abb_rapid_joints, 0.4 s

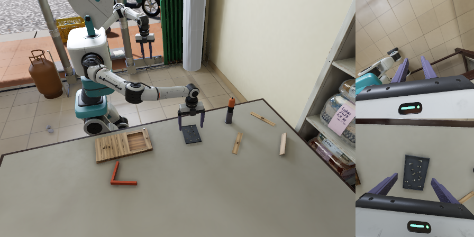R joints 83 58 -96 66 -89 77 105, 525 -468 825, 0 0 -100, 99 -11 0, 118. L joints 110 44 -99 115 -75 89 141, 400 171 992, 1 0 -100, 95 -30 1, 43. Torso joints 347. Base. Camera 185 -1394 1761, 20 72 -66, 96 -28 -2
T_ROB_R: MoveAbsJ [83.2,57.7,-96.1,66.3,-88.6,77.4,104.8], vmax, fine, tool0;
T_ROB_R: g_MoveTo 117.7;
T_ROB_L: MoveAbsJ [110.4,44.5,-98.8,114.6,-75.0,89.0,141.3], vmax, fine, tool0;
T_ROB_L: g_MoveTo 43.2;
Set_torso [347.1];
Set_base [0.0,0.0,0.0];

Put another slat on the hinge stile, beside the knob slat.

T_ROB_R: MoveAbsJ [83.5,57.8,-96.0,66.5,-88.5,78.0,104.9], vmax, fine, tool0;
